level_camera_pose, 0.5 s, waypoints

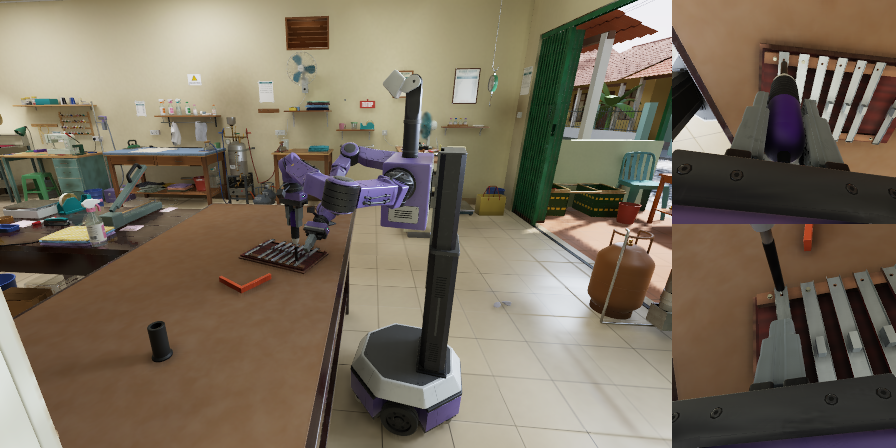R -120 521 1215, -37 53 -76, -90 0 44, 0. L -154 387 1142, 0 100 2, -86 -1 51, 30. Base. Camera 581, 0 33 95, 100 0 0
R470630554463553424410500544000 L461597536500600502414499551030 B500500500

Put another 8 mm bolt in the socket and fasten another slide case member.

R470631554 L462598535500600502414499551000
